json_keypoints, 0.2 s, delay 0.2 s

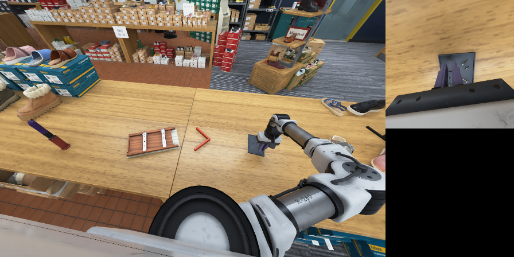R 705 -331 40, -9 0 -100, -1 100 0, 11. Base. Head 9 50. Camera 246 12 706, 64 10 -77, 16 -99 0
{"arm": {"points": [715.4, -330.7, 159.9, 705.1, -346.3, 40.4, 704.7, -315.7, 40.3]}, "base": [0.0, 0.0, 0.000], "head": [0.156, 0.871]}

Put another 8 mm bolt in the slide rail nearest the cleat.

{"arm": {"points": [715.9, -329.3, 138.5, 705.8, -345.1, 19.0, 705.3, -314.5, 18.9]}, "base": [0.0, 0.2, 0.000]}
